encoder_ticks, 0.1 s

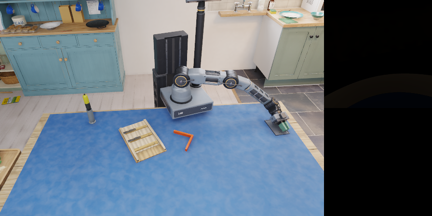R joints -64 83 43 -83 53 -63, 495 554 28, 90 4 -43, -5 100 -1, 12. Torso joints 475. Base. Camera 1340 -518 1085, -76 22 -61, 30 95 -3
1320,2995,2540,1108,2650,1334,12,475,0,0,2048

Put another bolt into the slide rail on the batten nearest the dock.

1319,3001,2531,1111,2650,1330,12,475,0,0,2048
